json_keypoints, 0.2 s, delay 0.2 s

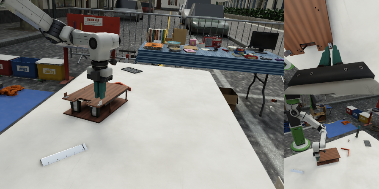R 777 54 887, 1 0 -100, 97 -26 1, 12. Base. Camera 1040 -853 1266, -8 93 -36, 99 12 7
{"arm": {"points": [776.2, 53.4, 1007.4, 761.6, 57.9, 887.3, 792.6, 49.5, 887.5]}, "base": [0.0, 0.0, 0.000]}

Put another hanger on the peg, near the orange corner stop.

{"arm": {"points": [777.0, 53.9, 1023.1, 739.2, 64.3, 903.0, 815.6, 43.7, 903.2]}}
